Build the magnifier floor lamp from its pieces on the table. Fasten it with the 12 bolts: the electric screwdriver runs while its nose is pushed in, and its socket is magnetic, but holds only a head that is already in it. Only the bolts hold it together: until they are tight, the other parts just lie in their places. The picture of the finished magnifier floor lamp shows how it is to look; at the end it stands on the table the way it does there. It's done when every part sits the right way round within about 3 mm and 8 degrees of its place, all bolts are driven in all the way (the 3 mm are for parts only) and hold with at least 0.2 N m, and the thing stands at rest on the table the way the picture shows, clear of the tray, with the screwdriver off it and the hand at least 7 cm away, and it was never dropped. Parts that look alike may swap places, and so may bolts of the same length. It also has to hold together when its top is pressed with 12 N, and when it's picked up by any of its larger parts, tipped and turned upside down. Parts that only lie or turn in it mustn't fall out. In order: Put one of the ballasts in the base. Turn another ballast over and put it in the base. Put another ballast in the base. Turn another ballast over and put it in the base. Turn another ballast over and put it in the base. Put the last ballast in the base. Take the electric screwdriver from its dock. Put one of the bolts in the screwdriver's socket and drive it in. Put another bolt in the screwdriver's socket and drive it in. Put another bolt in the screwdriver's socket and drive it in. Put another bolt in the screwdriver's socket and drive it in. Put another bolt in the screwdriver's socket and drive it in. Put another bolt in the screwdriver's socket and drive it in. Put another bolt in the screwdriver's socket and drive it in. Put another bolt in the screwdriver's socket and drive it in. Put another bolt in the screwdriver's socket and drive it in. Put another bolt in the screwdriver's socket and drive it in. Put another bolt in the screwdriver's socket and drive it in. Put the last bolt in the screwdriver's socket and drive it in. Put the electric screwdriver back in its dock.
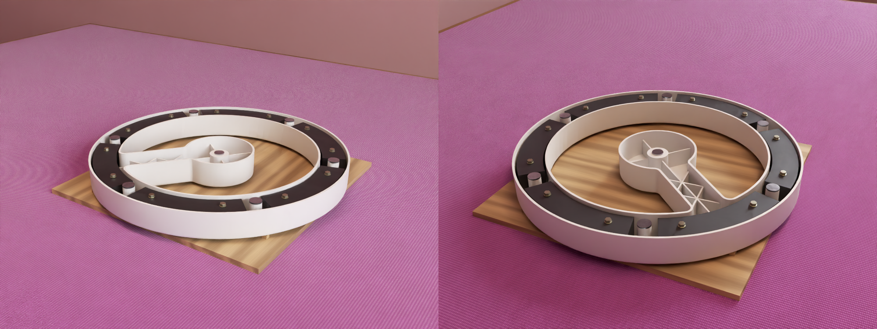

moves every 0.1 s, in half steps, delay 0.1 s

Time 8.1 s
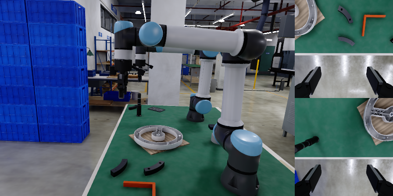C513 R486549605500600500498500400085 L473544457499600500498500400085

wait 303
R498502502 L500502498
R491508509500496500500 L501508488500504500500
R484516521500488500500 L502518474500512500500
R472528536500480500500 L502530456500520500500
R461538550500472500500 L500540438500528500500
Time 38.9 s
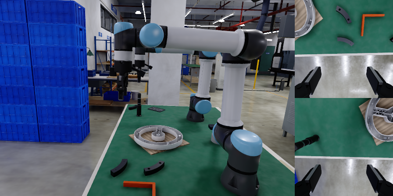C513 R484551608500600500504500400085 L473547453500600500492500400085

R454546564500466500500 L500552420500534500500
R451550574500462500500 L501556410500538500500
R450550580500460500500 L502558412500540500500
R452552582502460502463 L502560416498540502463
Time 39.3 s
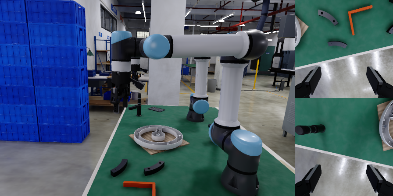C513 R474561622500600499530499405085 L473558435500600501466501406085

R458554582502460502500 L500562416498540502500
R466556583502460500500 L500566412498540500500
R472558586502460500500 L500568412498540500500
R477560590502462502500 L500566412498540502500
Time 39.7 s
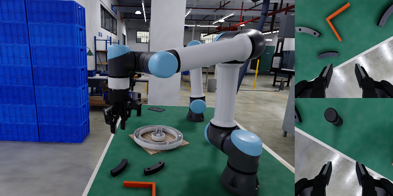C513 R465573640501600500557499418048 L473572416500600501439501420048

R481560593500462502500 L501564410498540502500
R485556589500466502500 L501560408498538502500
R492558588502472500500 L501560408498538500500
R496558586502480500500 L501558408498536500500
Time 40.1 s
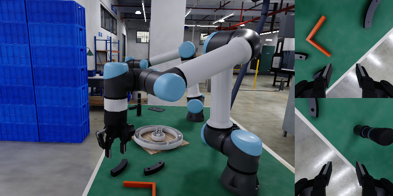C513 R461586660500600499577499436048 L473586397499600500419500442048

R500556588 L501560408498528500500
R505556593502498502500 L503564408500522500500
R513554590 L503564410500512502500
R522552586 L502564414498504502500
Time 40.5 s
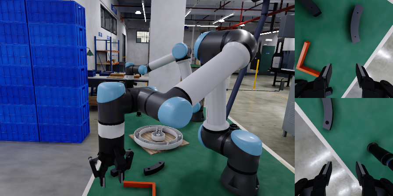C513 R462598680500600500581500442048 L474599377500600501409500459048

R524550589 L503566424
R524550587 L500564438
R521550576 L498554458
R518552560 L497542474
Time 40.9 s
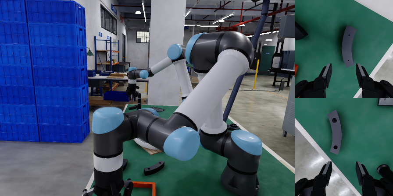C513 R467609698500600500581500442048 L474613361500600500408500460048

R513546535 L497524490
R506536517 L498512498
R499520506
hold
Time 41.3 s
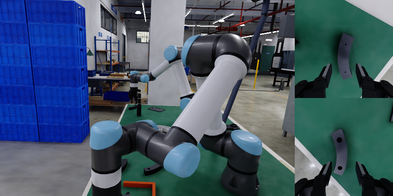C513 R469618705500600500581500441048 L474618359500600500408500460048

R500500500
R500500498
hold
hold
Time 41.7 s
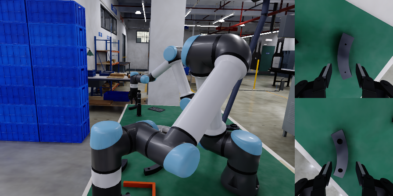C513 R469619705500600500581500441048 L474618359500600500408499460048

hold
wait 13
R500502502 L500504500
R500506504 L500506500500502500500
R502508504 L502508500
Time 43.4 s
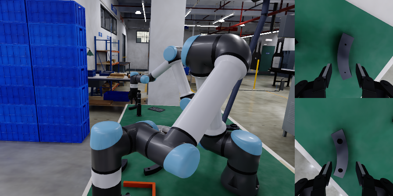C513 R469619706500600500581500441048 L474618359500600500408499460048

R502510504 L502510500
R502510504 L502512500
R502512504 L502512498
R500510504 L500512498
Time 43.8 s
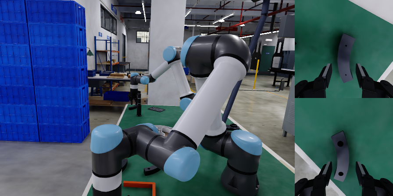C513 R470621707500600500581500441048 L474620359500600500408499461048

R502512504 L500512500
R502510504 L502510500
R502510504 L502510498
R500510502 L502512498
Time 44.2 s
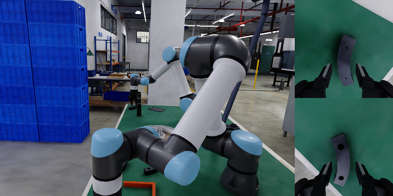C513 R470624707500600500581500441048 L474623359500600500408499461048

R500512500 L500512500
R500512500 L500510500
R500510500 L500506500
R500508500
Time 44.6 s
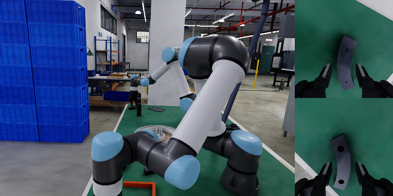C513 R470626707500600500581500441048 L475625359500600500408499461048

L500500500500500500460
L500500500500500500460
L500500500500500500460
hold
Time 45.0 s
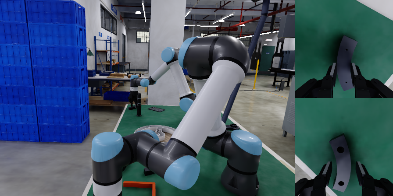C513 R470627707500600500581500441048 L474625359500600500408500461028

R500500500500500500460
R500500500500500500460
R500500500500500500462
hold
